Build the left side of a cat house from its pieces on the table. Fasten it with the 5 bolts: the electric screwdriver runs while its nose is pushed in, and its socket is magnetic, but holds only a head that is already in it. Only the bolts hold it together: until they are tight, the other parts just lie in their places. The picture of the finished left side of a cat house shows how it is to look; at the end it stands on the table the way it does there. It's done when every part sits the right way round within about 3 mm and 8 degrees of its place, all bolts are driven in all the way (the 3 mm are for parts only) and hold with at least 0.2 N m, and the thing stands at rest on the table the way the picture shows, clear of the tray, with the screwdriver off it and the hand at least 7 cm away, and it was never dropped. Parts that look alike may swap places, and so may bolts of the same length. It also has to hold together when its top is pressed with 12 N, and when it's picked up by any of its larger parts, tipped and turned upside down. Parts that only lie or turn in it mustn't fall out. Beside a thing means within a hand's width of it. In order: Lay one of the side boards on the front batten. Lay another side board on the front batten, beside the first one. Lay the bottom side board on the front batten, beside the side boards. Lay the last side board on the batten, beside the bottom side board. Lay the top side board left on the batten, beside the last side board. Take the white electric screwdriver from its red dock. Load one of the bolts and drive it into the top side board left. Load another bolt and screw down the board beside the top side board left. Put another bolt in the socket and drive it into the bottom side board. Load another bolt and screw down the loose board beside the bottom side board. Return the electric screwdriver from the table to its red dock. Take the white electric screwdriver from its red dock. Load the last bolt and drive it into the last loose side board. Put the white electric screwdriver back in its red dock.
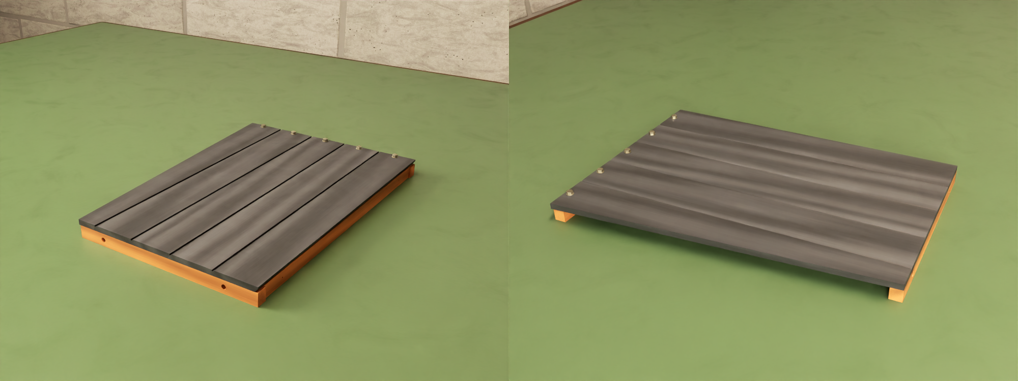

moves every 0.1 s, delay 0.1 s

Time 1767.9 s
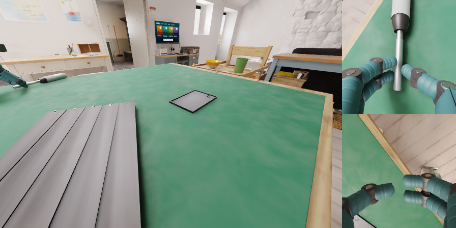C533 R597505306500600500513500401010t500486630i512513631m488513631e633440240 L339539365494584555592526471006t500512644i512490645m488488646e371477265

Li500502500
Lt500496499
hold
Li500502499m500505498
Lm500506498
hold
Li500502500
hold
Lt500496498i500501500
Lt500495498m500506498
hold
hold
Lm500507498
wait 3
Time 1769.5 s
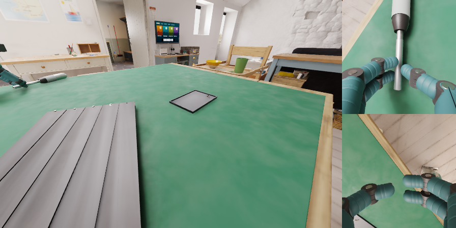C533 R597505306500600500513500401010t500486630i512513631m488513631e633440240 L339539365494584555592526471004t500511644i512491645m488488646e371477265

Lm500507497
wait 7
Li500501500
Lt500496499
hold
hold
Lt500495498m500508497
